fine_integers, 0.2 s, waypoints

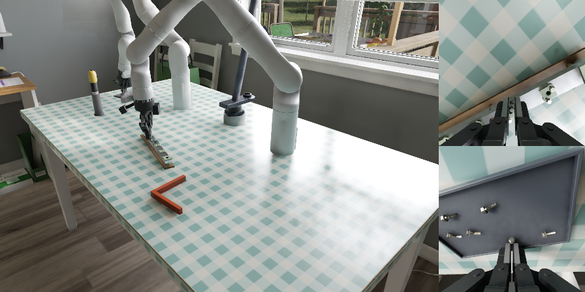R 179 -744 790, -2 -42 -91, 100 -5 0, 1. L 424 -34 821, -3 -1 -100, -69 -73 3, 6. Camera 981 1032 1339, -59 -68 -44, -76 65 -1
17889,-74433,79027,20323,19350,-4507,145,42410,-3367,82076,28939,-11541,-410,607

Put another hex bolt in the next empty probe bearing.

17860,-74401,78822,20335,19411,-4475,0,42411,-3401,82021,28853,-11504,-241,0
